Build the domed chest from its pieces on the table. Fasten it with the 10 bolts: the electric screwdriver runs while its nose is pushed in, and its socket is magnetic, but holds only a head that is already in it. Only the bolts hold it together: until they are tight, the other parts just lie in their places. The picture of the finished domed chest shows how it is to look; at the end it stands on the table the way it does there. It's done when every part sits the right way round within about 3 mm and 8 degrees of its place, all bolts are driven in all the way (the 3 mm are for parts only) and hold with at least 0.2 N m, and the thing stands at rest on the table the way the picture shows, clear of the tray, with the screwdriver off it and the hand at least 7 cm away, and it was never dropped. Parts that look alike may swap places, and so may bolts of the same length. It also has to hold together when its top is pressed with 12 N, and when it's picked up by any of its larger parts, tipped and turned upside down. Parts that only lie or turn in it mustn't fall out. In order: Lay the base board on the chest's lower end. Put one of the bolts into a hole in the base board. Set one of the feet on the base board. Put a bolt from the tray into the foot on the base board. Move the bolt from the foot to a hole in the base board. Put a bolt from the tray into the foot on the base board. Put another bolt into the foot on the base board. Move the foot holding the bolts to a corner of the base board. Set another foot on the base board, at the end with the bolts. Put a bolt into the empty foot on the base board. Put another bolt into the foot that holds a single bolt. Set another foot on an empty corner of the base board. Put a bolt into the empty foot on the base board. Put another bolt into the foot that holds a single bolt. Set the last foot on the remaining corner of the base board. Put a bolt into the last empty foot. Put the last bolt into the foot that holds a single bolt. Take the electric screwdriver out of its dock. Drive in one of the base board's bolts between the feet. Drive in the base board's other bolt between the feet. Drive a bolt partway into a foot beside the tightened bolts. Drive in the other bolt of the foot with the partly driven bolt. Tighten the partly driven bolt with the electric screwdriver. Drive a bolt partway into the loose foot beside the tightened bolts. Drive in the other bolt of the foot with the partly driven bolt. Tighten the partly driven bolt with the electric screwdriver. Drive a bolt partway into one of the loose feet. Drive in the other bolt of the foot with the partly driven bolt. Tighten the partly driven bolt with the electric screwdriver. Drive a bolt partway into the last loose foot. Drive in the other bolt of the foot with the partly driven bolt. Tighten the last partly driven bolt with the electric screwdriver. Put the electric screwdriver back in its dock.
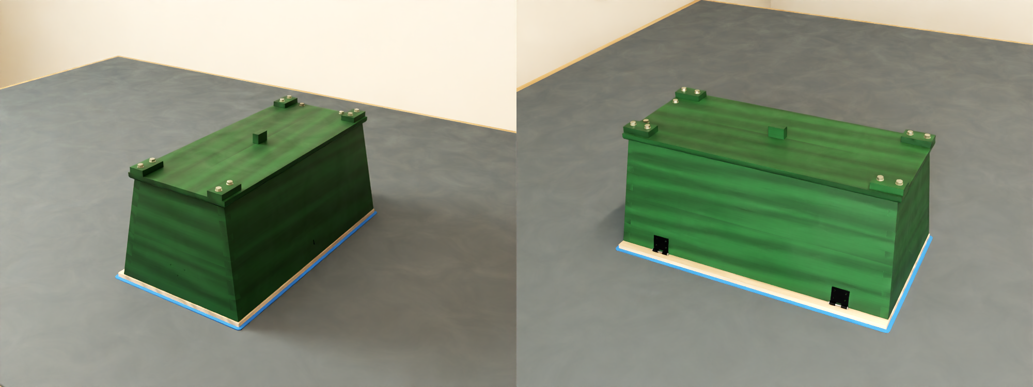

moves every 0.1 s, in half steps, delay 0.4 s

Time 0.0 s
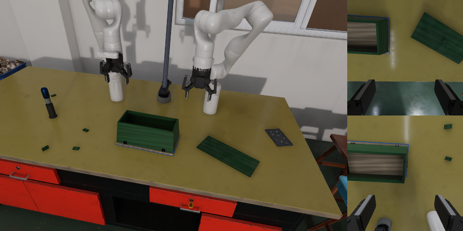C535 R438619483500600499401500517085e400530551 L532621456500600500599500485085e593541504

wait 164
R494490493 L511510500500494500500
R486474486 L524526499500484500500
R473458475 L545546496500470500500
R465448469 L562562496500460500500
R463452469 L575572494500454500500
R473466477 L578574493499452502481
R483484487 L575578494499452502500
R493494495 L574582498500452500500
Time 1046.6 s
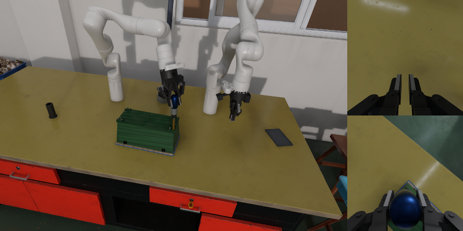C535 R508627456524590463415501447035e414555510 L576647460499600500498500600011e589529529

hold
hold
hold
hold
hold
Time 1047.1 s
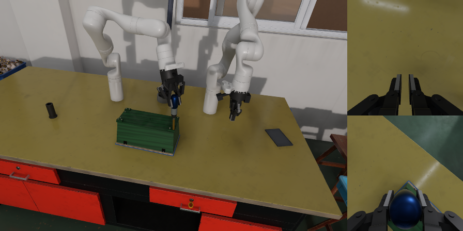C535 R508627456524590463415501447035e414555510 L576647460499600500498500600011e589529529

hold
R500500500
R500490500
R499478502
R492464503
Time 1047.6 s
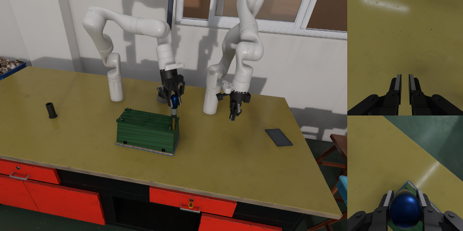C535 R508627456524590463415501447035e414555510 L576647460499600500498500600011e589529529

R483452504
R481466505e484490509
R479484505
R488494504
hold
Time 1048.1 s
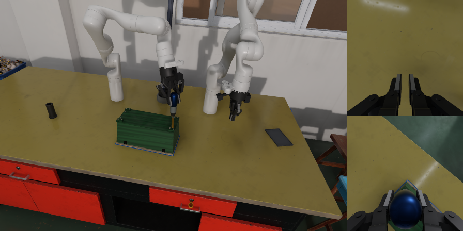C535 R506624456523590463415500447035e414554511 L576647460499600500498500600011e589529529

hold
hold
hold
hold
hold
hold
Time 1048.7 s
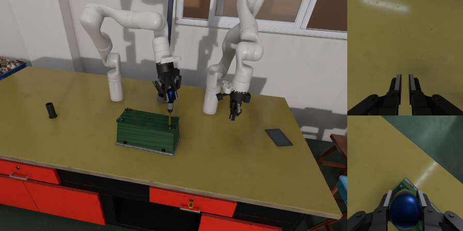C535 R503621457523590463415500447035e410552512 L576647460499600500498500600011e589529529

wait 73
R500502500
R503512499
R503520499
R502520501
R500514500
R498508499
R498504499
hold
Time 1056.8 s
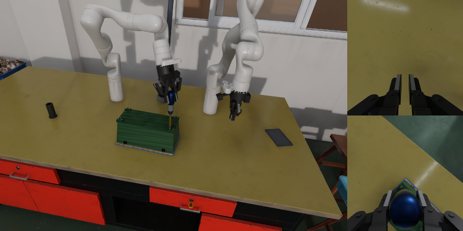C535 R504624457523590463415500447035e411553511 L576647460499600500498500600011e589529529

R502500501
hold
hold
R499500502
hold
R499502502
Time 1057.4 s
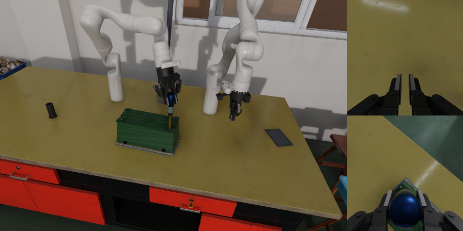C535 R504626457523590463415500447035e411554511 L576647460499600500498500600011e589529529

R500502500
hold
hold
hold
hold
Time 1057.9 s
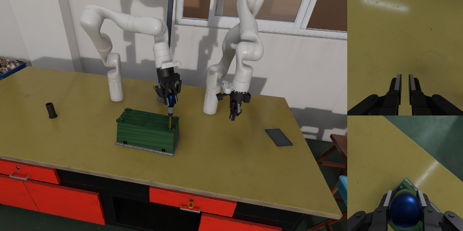C535 R504626457523590463415500447035e410554511 L576647460499600500498500600011e589529529

hold
hold
hold
hold
hold
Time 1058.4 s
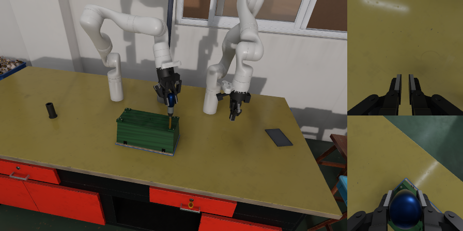C535 R504626457523590463415500447035e410554511 L576647460499600500498500600011e589529529

hold
hold
hold
hold
hold
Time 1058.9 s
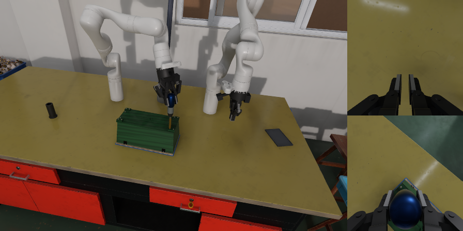C535 R504627457523590463415500447035e410554511 L576647460499600500498500600011e589529529

hold
R500502500
R499504502
R499510502
R497514501
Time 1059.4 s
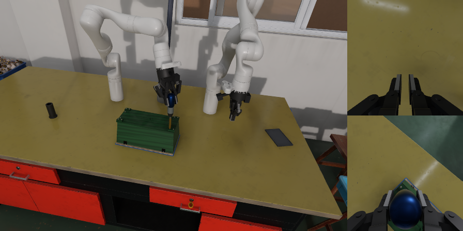C535 R504627457523590463415500447035e410554511 L576647460499600500498500600011e589529529

R498514499
hold
hold
R498512499
hold
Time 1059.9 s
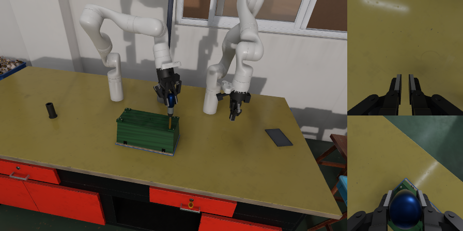C535 R504627457523590462415500447035e410553511 L576647460499600500498500600011e589529529

hold
R498512499
hold
hold
R500512500
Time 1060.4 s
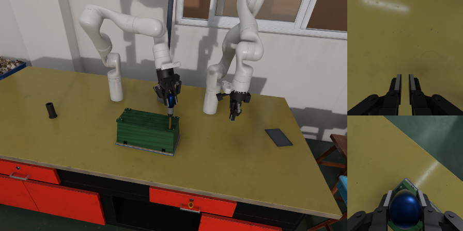C535 R504627457523590463415500447035e410553511 L576647460499600500498500600011e589529529

hold
hold
R498512499
hold
R498512499
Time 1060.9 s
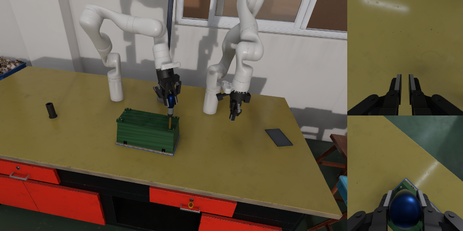C535 R504627457523590463415500447035e410554511 L576647460499600500498500600011e589529529

hold
R500512500
hold
hold
R498512499
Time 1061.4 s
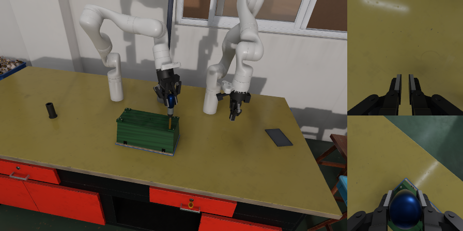C535 R504628457523590463415500447035e410554511 L576647460499600500498500600011e589529529

hold
R498514499
hold
hold
hold
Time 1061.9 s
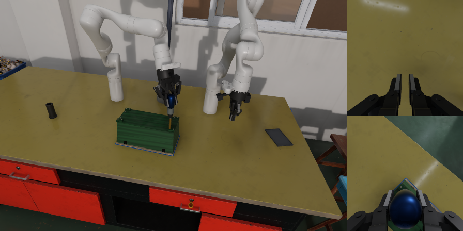C535 R504628457523590463415500447035e410554511 L576647460499600500498500600011e589529529

hold
hold
hold
hold
hold
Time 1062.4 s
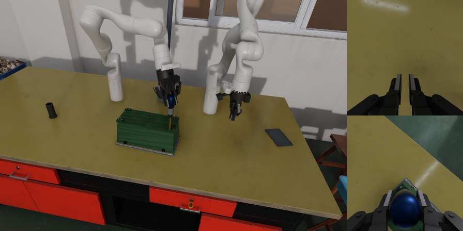C535 R504628457523590463415500447035e410554511 L576647460499600500498500600011e589529529

hold
hold
R500508500
R500504500
R500500500
R499500502
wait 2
R500502500
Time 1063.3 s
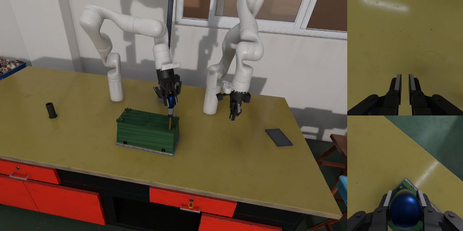C535 R504628457523590463415500447035e410554511 L576647460499600500498500600011e589529529

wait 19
R499492502
R499474502
R484460509504508500500
R454452519511520498500
R424470526514530497500e454474532
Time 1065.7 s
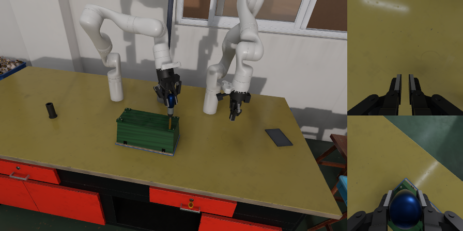C535 R504627457523590463415500447035e410553511 L576647460499600500498500600011e589529529

R401486531517538496500
R396490537517542496500
R395494539519544496500
R394498537518544498500
R391498533518544498500
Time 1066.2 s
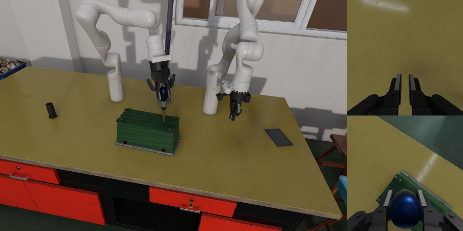C535 R490620462518593467407506465035e402548518 L576647460499600500498500600011e589529529

R392496536515544499500e451476554
R390498537515546501500
R391500540515546501500
R393496538515546501500
R394496541514546503500
